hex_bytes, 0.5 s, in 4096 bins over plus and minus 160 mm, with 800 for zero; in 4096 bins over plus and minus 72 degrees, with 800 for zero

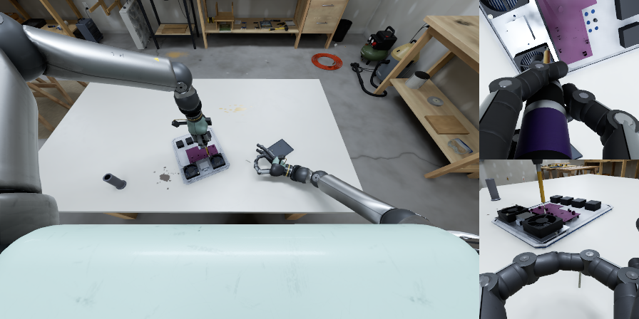R 72 677 379, -94 4 35, 35 0 94, 0, tips 0 -7 128, 23 78 145, 0 4 129, -23 78 145. L -157 574 435, 4 100 7, 0 -7 100, 24, tips 0 9 144, 23 -1 147, 0 -33 146, -23 10 140. Base. Head 0 60. Camera 748, 0 87 50, 100 0 0

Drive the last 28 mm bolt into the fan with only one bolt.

800800800800800800FFF8008008008008008008008008008008008007E1809805800800800ED4800800800800800800800800800800800800800800800800800
